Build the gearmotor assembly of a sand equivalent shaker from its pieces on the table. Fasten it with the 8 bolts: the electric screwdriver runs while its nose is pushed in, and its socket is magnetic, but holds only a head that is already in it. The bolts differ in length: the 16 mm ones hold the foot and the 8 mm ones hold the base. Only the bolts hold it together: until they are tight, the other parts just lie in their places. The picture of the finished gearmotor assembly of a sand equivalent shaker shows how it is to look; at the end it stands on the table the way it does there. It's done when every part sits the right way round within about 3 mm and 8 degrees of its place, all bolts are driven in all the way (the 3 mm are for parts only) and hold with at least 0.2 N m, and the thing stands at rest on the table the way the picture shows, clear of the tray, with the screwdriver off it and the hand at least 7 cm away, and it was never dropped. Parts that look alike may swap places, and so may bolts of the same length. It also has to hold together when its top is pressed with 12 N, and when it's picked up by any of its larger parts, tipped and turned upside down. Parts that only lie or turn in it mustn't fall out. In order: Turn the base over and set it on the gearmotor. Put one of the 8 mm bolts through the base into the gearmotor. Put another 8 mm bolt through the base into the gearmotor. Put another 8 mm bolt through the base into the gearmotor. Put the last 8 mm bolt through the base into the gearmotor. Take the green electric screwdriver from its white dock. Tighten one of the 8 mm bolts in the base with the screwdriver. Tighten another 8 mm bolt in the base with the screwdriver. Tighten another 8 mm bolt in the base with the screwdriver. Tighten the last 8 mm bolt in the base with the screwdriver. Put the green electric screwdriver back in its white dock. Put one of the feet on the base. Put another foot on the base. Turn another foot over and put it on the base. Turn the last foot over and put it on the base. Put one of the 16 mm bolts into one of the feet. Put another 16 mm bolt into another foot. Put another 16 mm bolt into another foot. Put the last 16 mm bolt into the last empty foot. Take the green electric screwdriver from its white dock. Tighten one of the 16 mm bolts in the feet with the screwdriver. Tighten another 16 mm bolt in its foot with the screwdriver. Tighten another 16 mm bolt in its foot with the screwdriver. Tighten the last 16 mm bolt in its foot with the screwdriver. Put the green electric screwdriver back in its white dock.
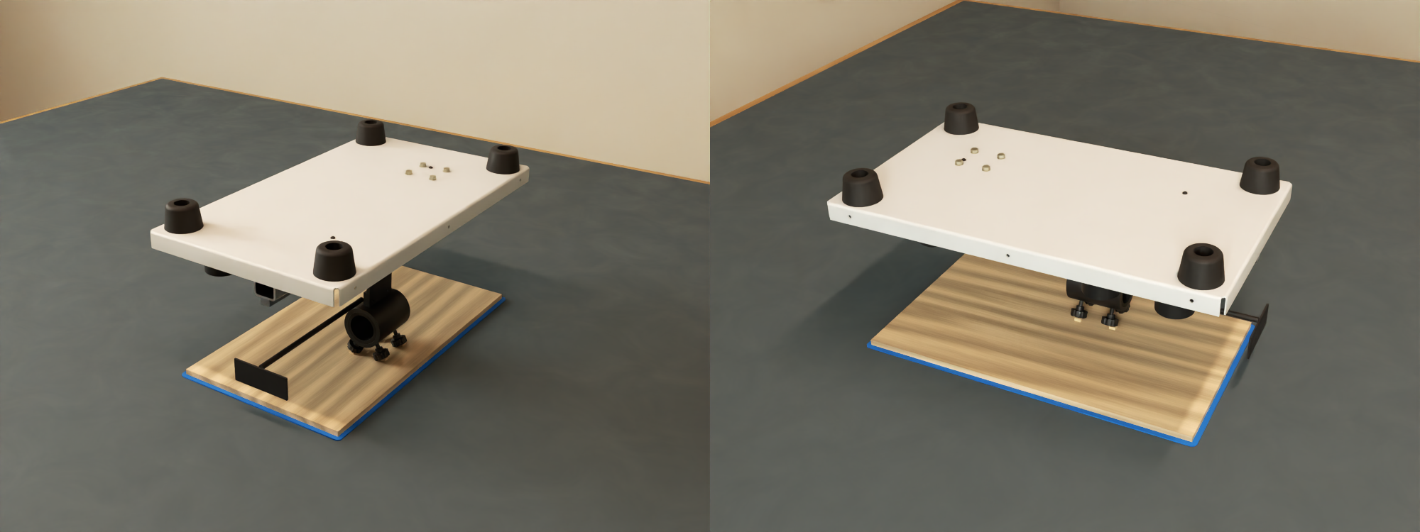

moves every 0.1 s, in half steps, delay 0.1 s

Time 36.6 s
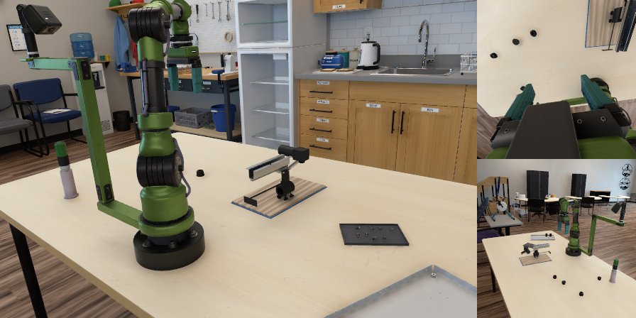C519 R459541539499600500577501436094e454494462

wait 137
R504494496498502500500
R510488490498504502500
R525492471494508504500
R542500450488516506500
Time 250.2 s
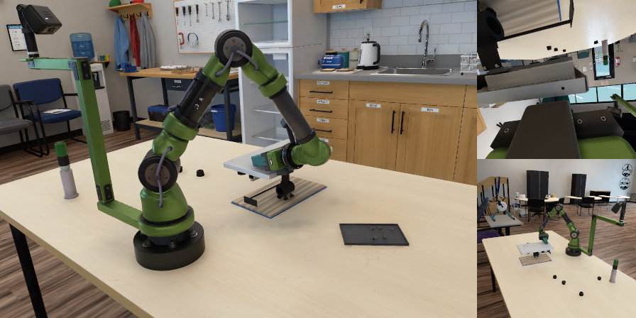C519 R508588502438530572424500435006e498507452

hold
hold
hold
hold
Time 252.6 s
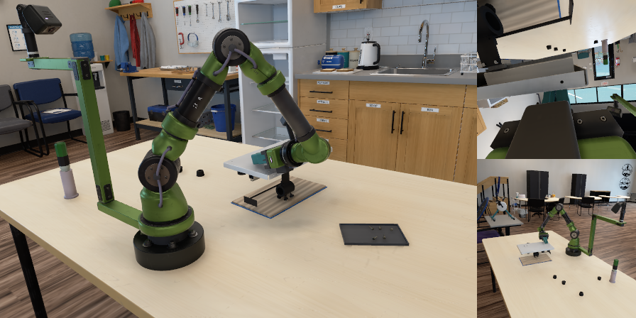C519 R509585502438533572424500435006e496505453

R527466531475500477500
R538472541469502471500
R546480548465502467500
R550484554463502465500
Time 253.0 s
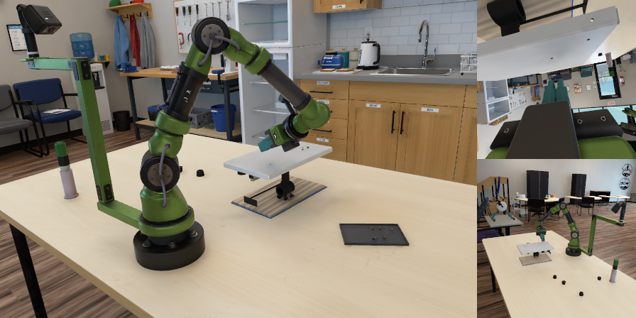C519 R517579511448560561424501435006e485500458

R554490560465502463500
R560494566465502463500
R561500568463502465500
R558506566463504467500
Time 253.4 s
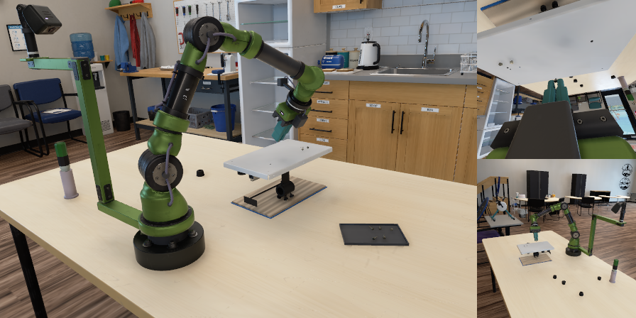C519 R529577524468586540424503435006e483501466

R554514560463504467500
R550518550463502467500
R546524540463502467500
R541530534465502469500
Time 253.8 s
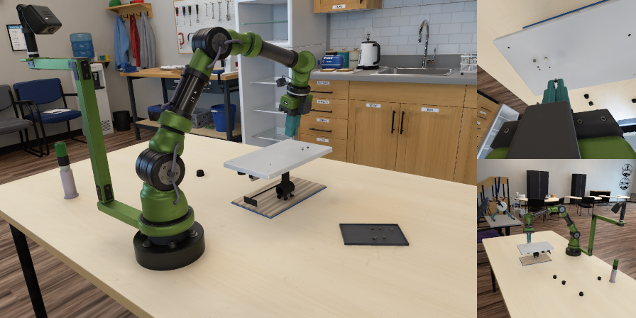C519 R540580536492599514424503435006e486507480

R531532527471502475500
R519532513481502485500
R510526506492500492500
R504520502
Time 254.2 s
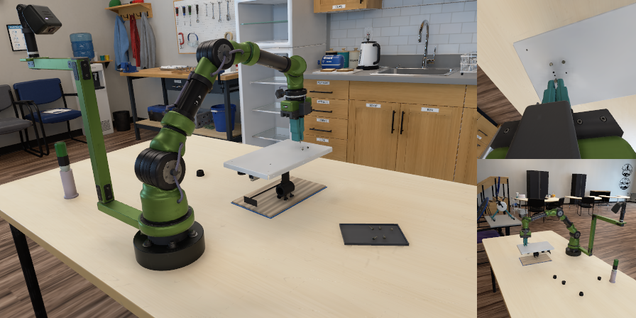C519 R545586540505600499424503435006e487513489

R500514500
hold
hold
hold
hold
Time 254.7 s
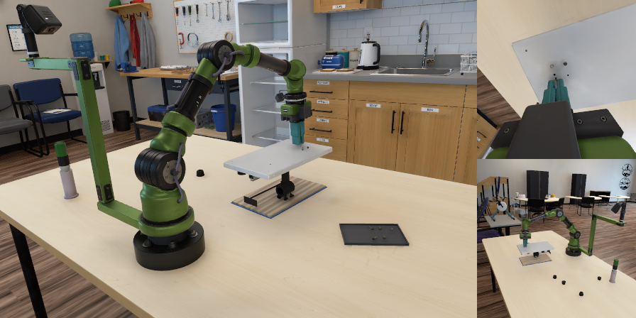C519 R545588540505600499424503435006e487513489

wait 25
R500502500498500498500
R500504500
hold
R500504500
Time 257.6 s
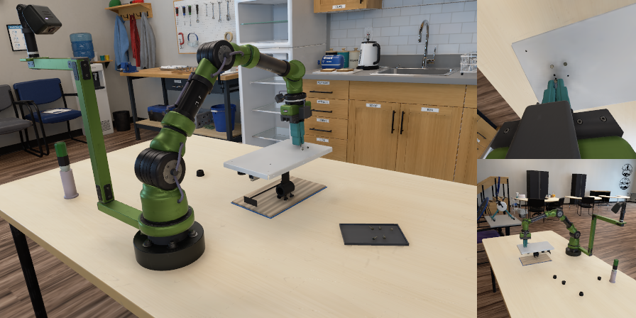C519 R545588540506600498424503435006e487513490

R500504500
R500506500
R500506500
hold
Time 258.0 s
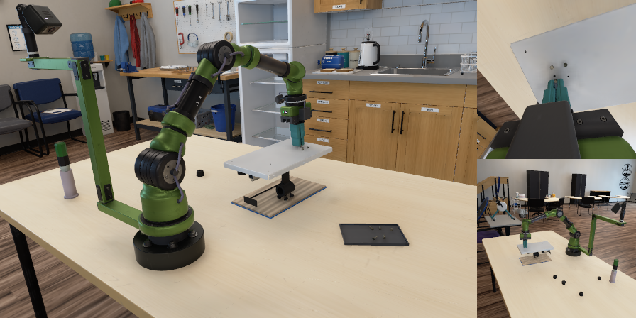C519 R545590540505600498424503435006e487513490

hold
hold
hold
hold
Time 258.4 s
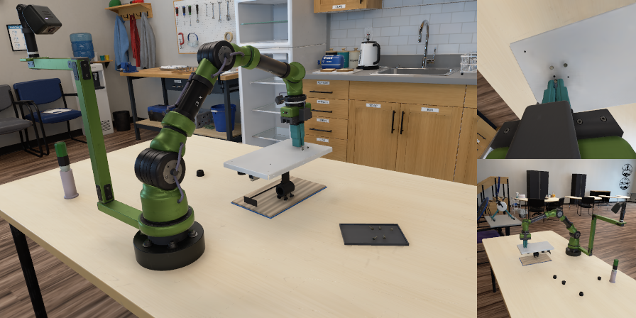C519 R545590540505600498424503435006e487513490

hold
hold
hold
hold
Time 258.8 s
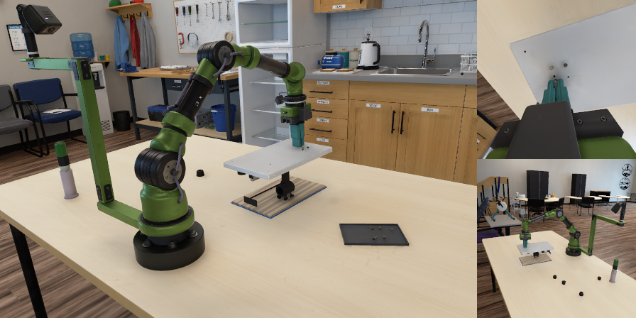C519 R545590540506600498424503435006e487513490

R500502500
hold
R500504500
R500504500500500500505
hold
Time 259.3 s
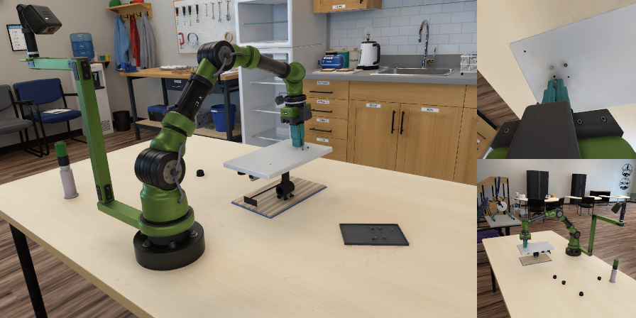C519 R545590540506600499424503435006e487513490

hold
hold
hold
hold
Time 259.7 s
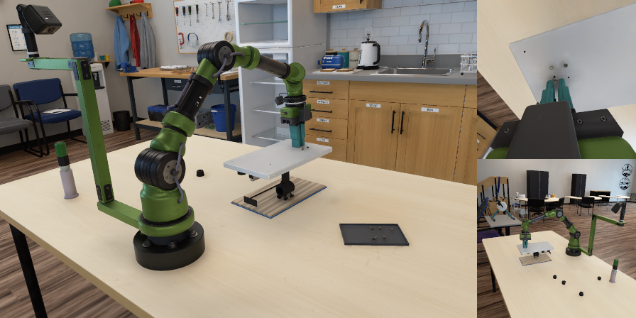C519 R545590540506600498424503435011e487513490

hold
hold
hold
hold
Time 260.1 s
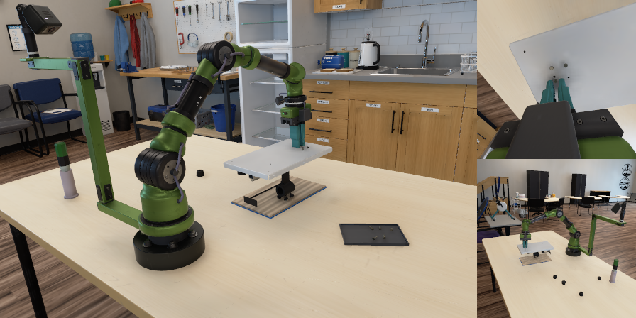C519 R545590540505600498424503435011e487513490

hold
hold
hold
hold
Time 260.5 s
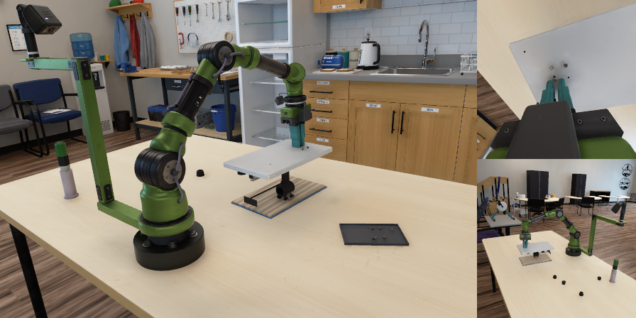C519 R545590540505600498424503435011e487513490

hold
hold
hold
hold
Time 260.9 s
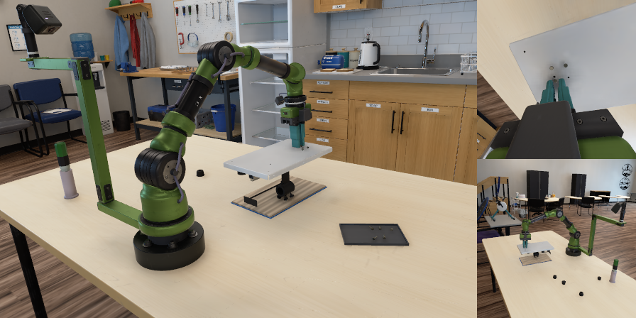C519 R545590540505600498424503435011e487513490

hold
hold
hold
hold
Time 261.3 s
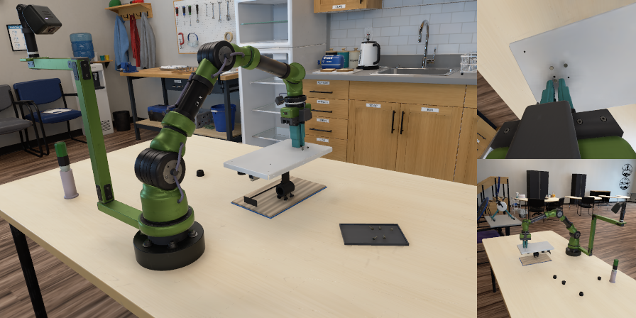C519 R545590540505600498424503435011e487513490

hold
hold
hold
hold
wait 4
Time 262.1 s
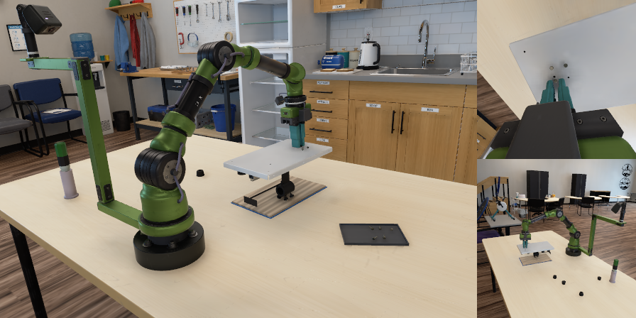C519 R545590540505600498424503435011e487513490

hold
hold
hold
hold
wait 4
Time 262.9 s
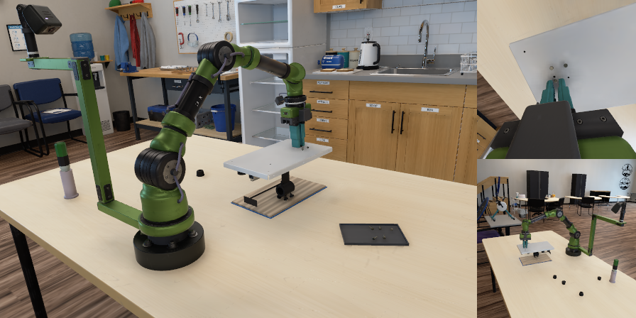C519 R545590540505600498424503435011e487513490

hold
hold
hold
hold
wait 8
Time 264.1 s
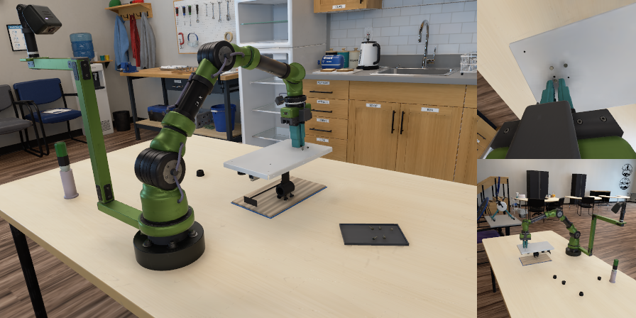C519 R545590540505600498424503435011e487513490

hold
hold
hold
hold
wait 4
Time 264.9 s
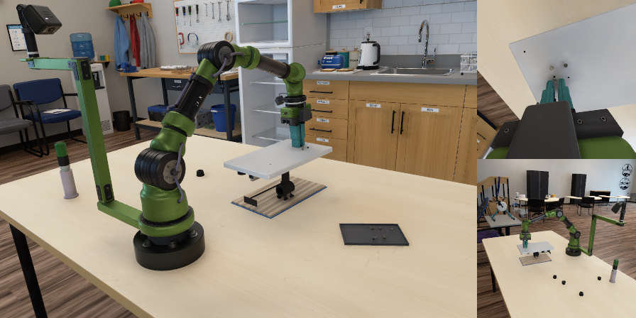C519 R545590540505600498424503435011e487513490

hold
hold
hold
hold
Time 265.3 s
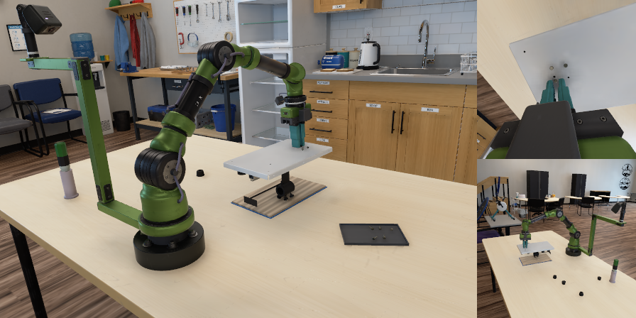C519 R545590540505600498424503435011e487513490

hold
hold
hold
hold
hold
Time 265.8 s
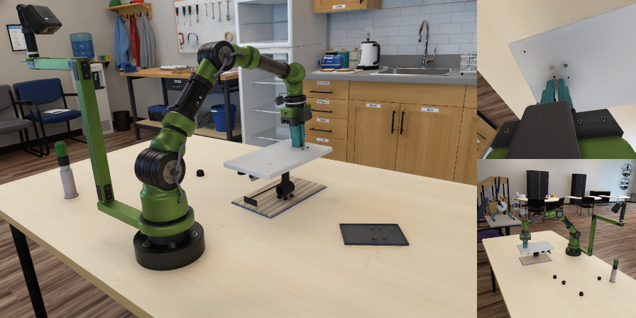C519 R545590540505600498424503435011e487513490

hold
hold
hold
hold
hold
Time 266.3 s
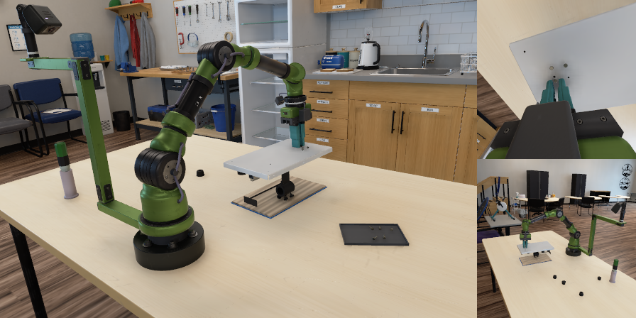C519 R545590540505600498424503435011e487513490

hold
hold
hold
hold
hold
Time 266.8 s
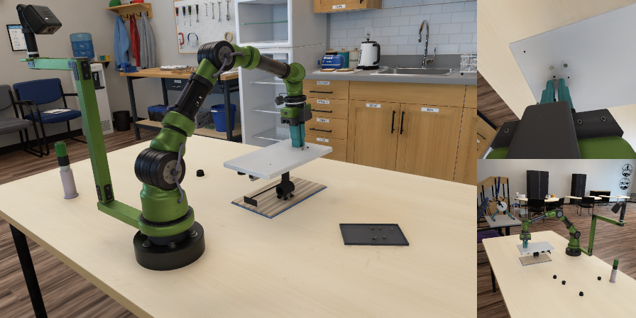C519 R545590540505600498424503435011e487513490

hold
hold
hold
hold
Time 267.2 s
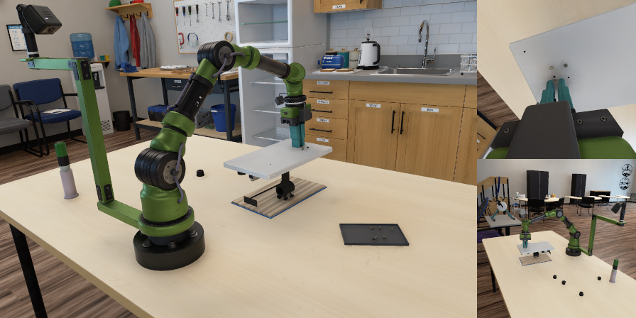C519 R545590540505600498424503435011e487513490

hold
hold
hold
hold
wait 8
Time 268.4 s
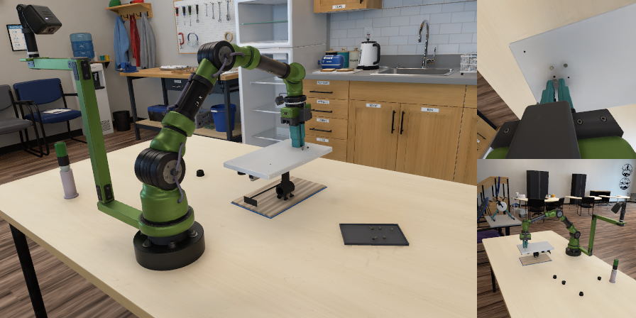C519 R545590540505600498424503435011e487513490

hold
R500494500
R500484500
R506472490502500502500
R513462474504498506504
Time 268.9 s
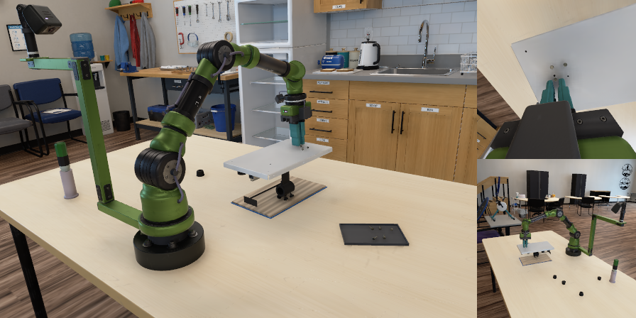C519 R545587539505600499424503435011e487513489

R526464451506498508500
R537478431508498510500
R545494418508498512500
R545506416508498512500
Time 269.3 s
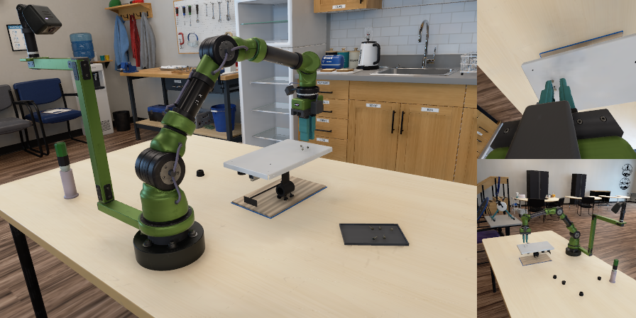C519 R553582525498600505425502434015e491510480

R547516416506498510500
R549524416504498508505
R549530418504498506500
R549536420502498504500
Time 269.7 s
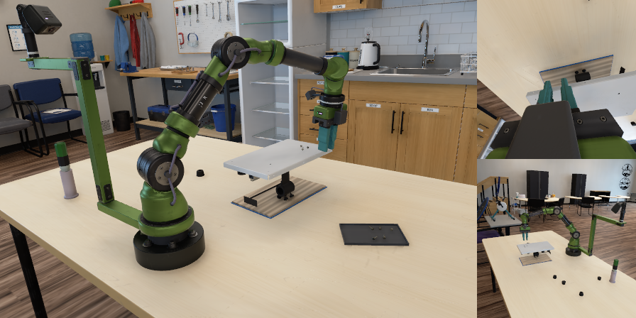C519 R564587507491599510426500433020e498512473

R549538422502500502500
R547540422502500502505
R545542424502500504500
R543542424502500504503
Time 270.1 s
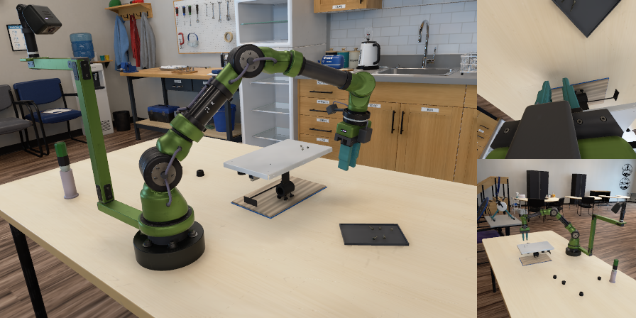C519 R574596490489599511426499433025e507518468

R541542424504500504500
R543540424508500506500
R543542424508500508500
R539544426508500508500
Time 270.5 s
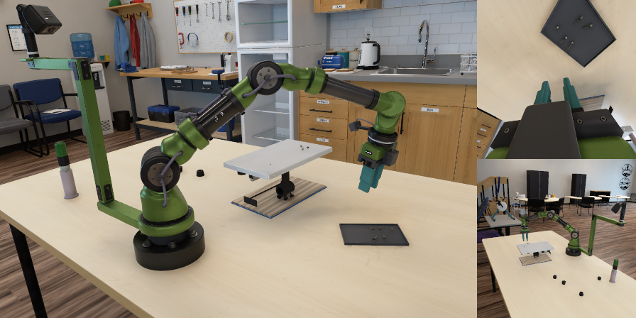C519 R584605473484597516426499433028e518528460

R534548435508500508500
R528548447508500506500
R519544465506500504500
R509536484
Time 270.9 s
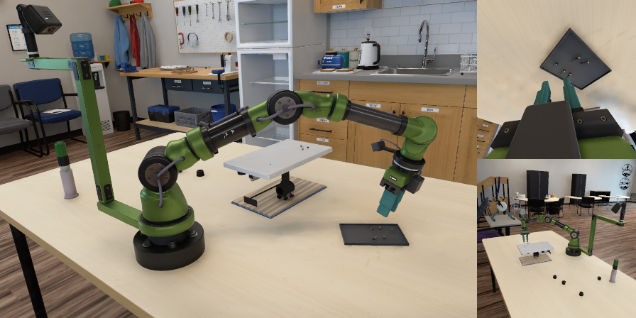C519 R590615461479595522426500432028e526542452

R504528494
R502518498500500500500
R500510500
hold
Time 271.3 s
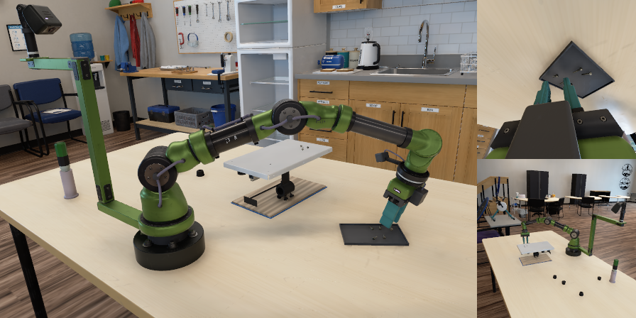C519 R590619460479595522426500432028e527545451

hold
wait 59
R500498500500502500500
R500490500502506500500
R502482502506512498500
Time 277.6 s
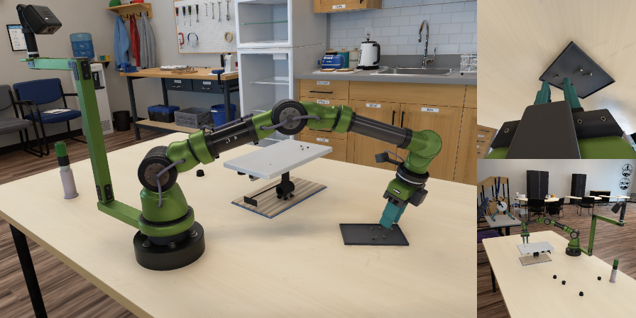C519 R590619461479595523426500433028e526544451

R502482502510524496500
R502486502516536493500
R502490502522542495500e479456467
R502492500524544495500
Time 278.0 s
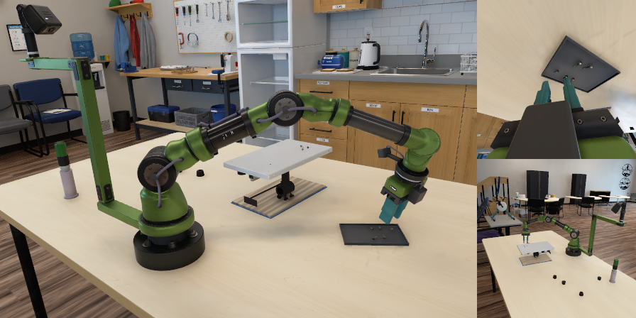C519 R590616461489593535413508451028e523536446

R502494502524542495500e481466481
R502494502526540497500e484474495
R502494500530540499500e488480498
R502496500532540499500e492486498
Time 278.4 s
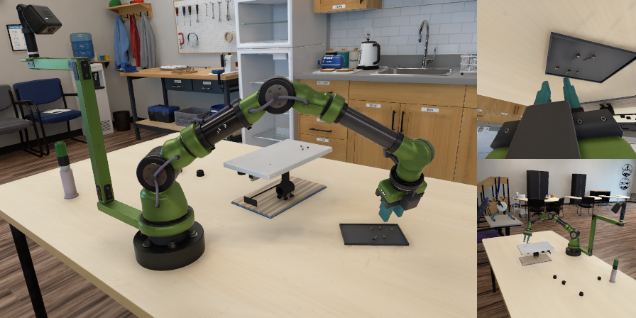C519 R591614461505584554403517484028e519530444

R504496500532538499500e494490498
R502496500534536501500e498496500
R502496498536534503500e502504500
R502500498536532503500e506508498
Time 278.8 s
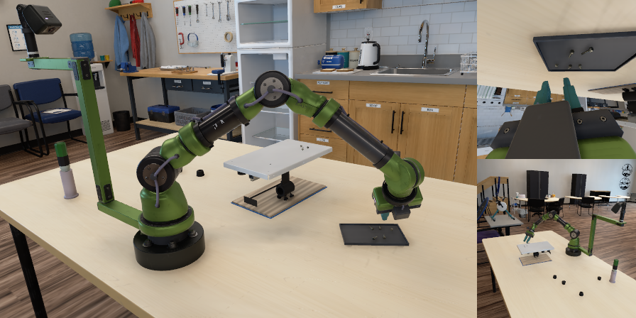C519 R591614461525566571403515520028e519529444

R502502496538532505500e508514494
R502506496538530507500e512520496
R502512496532522505500e516526499
R502516498524516503500e516528501
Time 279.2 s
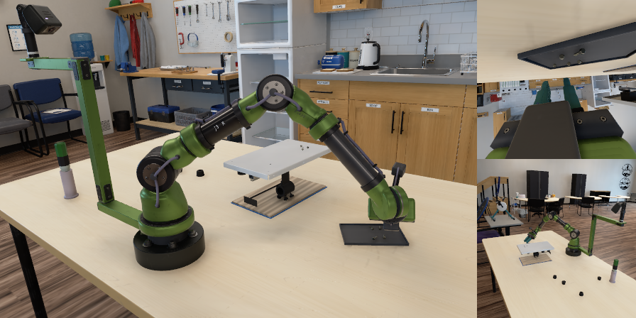C519 R592615460538549579409505541028e521533443

R500516498
R500514502504502500500
hold
R500502500
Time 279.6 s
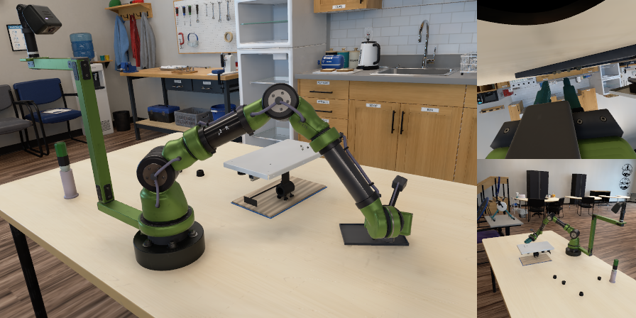C519 R592618460542542580411500546028e523536443

hold
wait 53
R500500500500500500497
hold
hold
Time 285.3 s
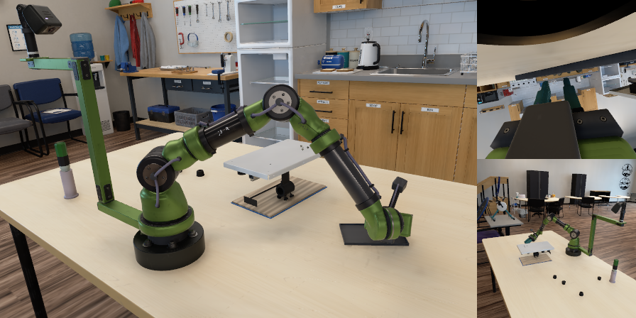C519 R592618460542542580411500546025e523536442

R500500500500500500497
hold
R500500500500500500497
hold
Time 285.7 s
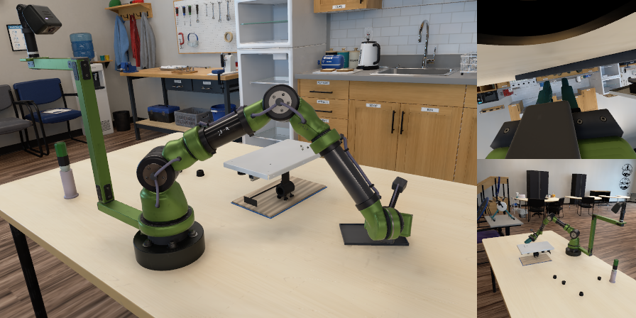C519 R592618460542542580411500546019e523536442

R500500500500500500497
hold
R500500500500500500497
hold
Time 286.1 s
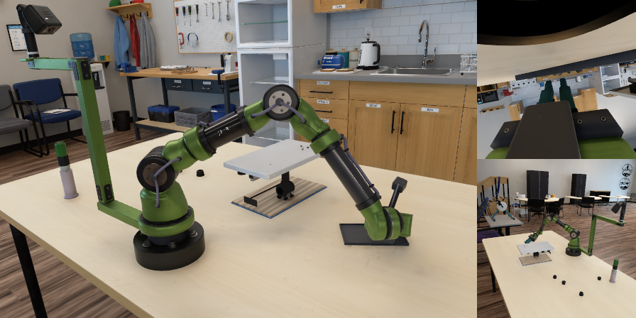C519 R592618460542542580411500546013e523536442

R500504500
R500508500500502500500
R498510500
R498512500
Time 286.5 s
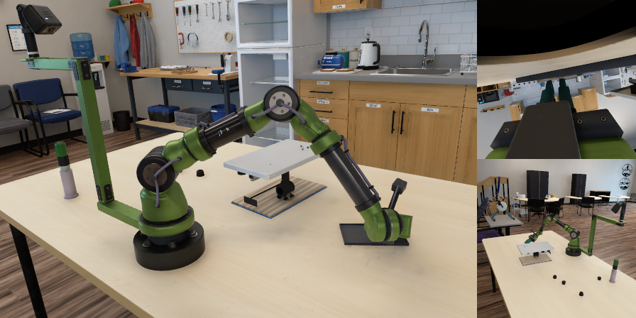C519 R592619460543542580412500547013e523537442

R500510500500500502503
R500506500
R500506500
R500506500
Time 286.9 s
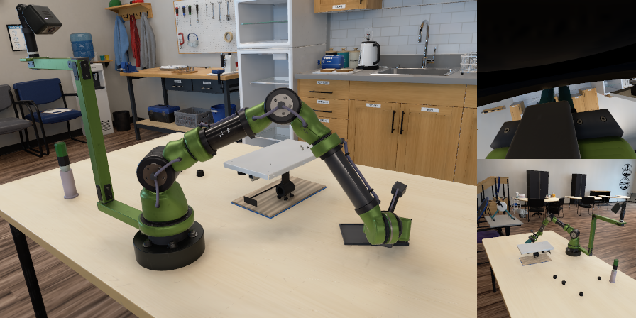C519 R592621460542542580412499547015e523538442

R500504500500500500497
hold
hold
hold
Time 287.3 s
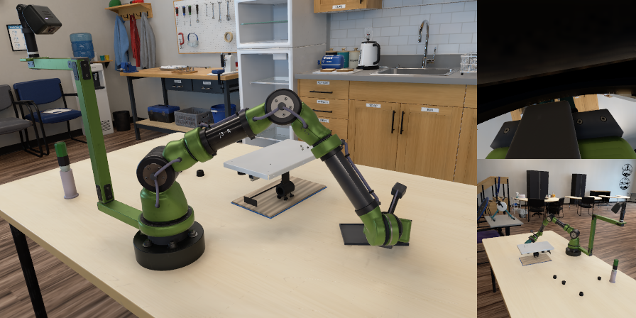C519 R592621460543542580412500547012e524538442

R500502500500500500497
hold
R498502500498500500497
hold
